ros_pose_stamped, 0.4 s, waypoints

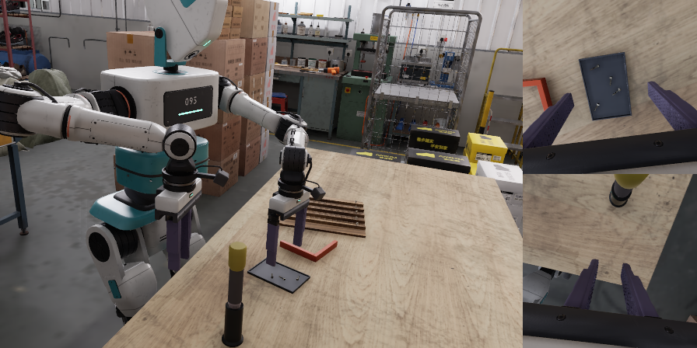R 420 -331 177, 0 0 -100, 34 -94 0, 38. L 508 -20 91, 0 0 -100, -3 -100 0, 122. Base. Camera 982 -924 678, -50 80 -35, 83 55 7
right_pose: {position: {x: 0.4200, y: -0.3313, z: 0.1775}, orientation: {x: 0.985, y: 0.174, z: -0.002, w: 0.001}}
right_gripper: {position: 0.0378}
left_pose: {position: {x: 0.5083, y: -0.0204, z: 0.0910}, orientation: {x: 1.000, y: -0.014, z: 0.001, w: 0.001}}
left_gripper: {position: 0.1221}
base: {forward: 0.0000, left: 0.0000, turn_left: 0.000}

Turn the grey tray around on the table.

left_pose: {position: {x: 0.4924, y: -0.0092, z: 0.0121}, orientation: {x: 1.000, y: -0.010, z: 0.001, w: 0.001}}
